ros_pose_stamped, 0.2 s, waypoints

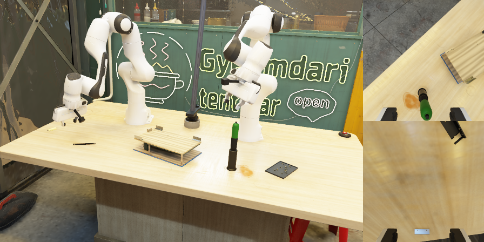R 436 -596 94, -7 -25 -97, 96 -29 1, 63. L 520 306 336, 29 -39 -88, -72 -69 7, 64. Camera 1814 462 717, -90 -27 -34, -29 96 3
right_pose: {position: {x: 0.4365, y: -0.5960, z: 0.0941}, orientation: {x: 0.797, y: 0.590, z: -0.103, w: 0.080}}
right_gripper: {position: 0.0633}
left_pose: {position: {x: 0.5196, y: 0.3064, z: 0.3359}, orientation: {x: 0.893, y: -0.374, z: 0.213, w: 0.126}}
left_gripper: {position: 0.0639}

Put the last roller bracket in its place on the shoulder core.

right_pose: {position: {x: 0.4194, y: -0.6463, z: 0.0900}, orientation: {x: 0.798, y: 0.588, z: -0.103, w: 0.081}}
left_pose: {position: {x: 0.5196, y: 0.3063, z: 0.3359}, orientation: {x: 0.894, y: -0.374, z: 0.213, w: 0.126}}
